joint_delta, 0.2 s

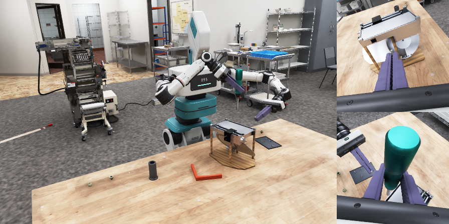R joints 91 28 -54 114 -106 85 38, 481 16 381, 55 53 -65, 70 -71 0, 30. L joints 76 64 -84 94 -30 55 -91, 487 140 188, 7 -92 -38, -99 -2 -14, 2. Torso joints 298. Base. Camera 1533 -942 768, -85 41 -34, 45 89 -5

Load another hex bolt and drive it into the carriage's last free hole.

R515421463453452488529470 L436503536509614482477498 B500500500
